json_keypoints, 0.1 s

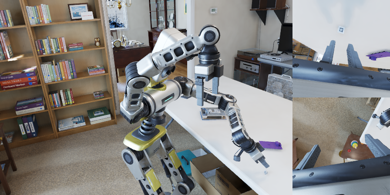R 442 -231 1277, 0 1 -100, -1 100 1, 110. L 586 126 822, 49 40 -77, -63 78 1, 30. Base. Camera 755 -923 1580, -61 70 -37, 77 63 -8
{"right": {"points": [441.9, -231.6, 1397.1, 442.7, -296.0, 1276.7, 441.8, -166.0, 1277.4]}, "left": {"points": [527.4, 78.1, 914.7, 570.5, 145.8, 822.0, 601.7, 107.0, 821.6]}, "base": [0.0, 0.0, 0.000]}

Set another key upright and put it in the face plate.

{"right": {"points": [441.8, -231.3, 1397.1, 442.6, -295.6, 1276.8, 441.7, -165.6, 1277.5]}, "left": {"points": [530.2, 72.9, 903.4, 574.2, 141.3, 811.7, 605.8, 102.9, 811.7]}}
